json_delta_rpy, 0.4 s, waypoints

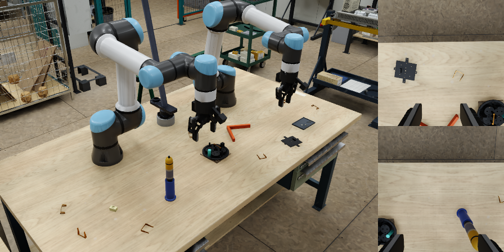R 583 -292 325, 0 1 -100, 0 -100 -1, 85. L 607 198 298, -1 0 -100, -1 -100 0, 50. Camera 1393 -1133 1067, -62 59 -52, 68 73 0

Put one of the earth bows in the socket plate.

{"right": {"position": {"x": 0.0, "y": -0.1, "z": 0.0}}, "left": {"position": {"x": -33.7, "y": -51.9, "z": -140.6}, "rotation": {"roll": -0.2, "pitch": 0.0, "yaw": -20.3}, "grip": 0.61}}
